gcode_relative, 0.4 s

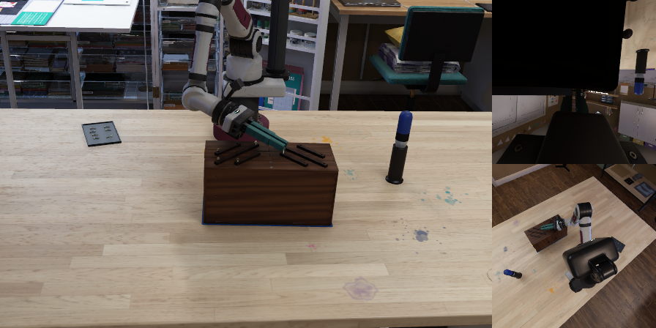R 427 53 181, 51 82 -28, -85 53 2, 6. Camera 1669 -161 808, -87 9 -48, 8 100 4

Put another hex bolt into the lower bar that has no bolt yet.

G91 G1 X1.0 Y0.3 Z-4.1 A0.0 B0.0 C0.0 S0.0
